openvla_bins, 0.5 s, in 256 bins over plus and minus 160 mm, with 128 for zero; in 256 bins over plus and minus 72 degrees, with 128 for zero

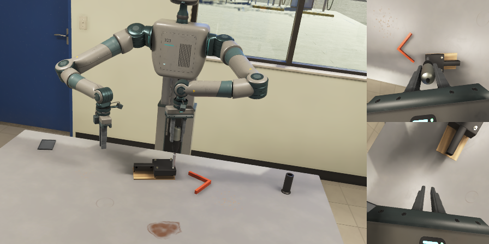R -395 113 1882, -9 92 39, 43 39 -81, 19. L -34 82 1856, -11 92 39, -96 1 -29, 37. Camera 1020, 10 -92 -39

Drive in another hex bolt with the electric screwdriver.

128 128 128 128 128 128 36 128 130 129 128 128 128 20
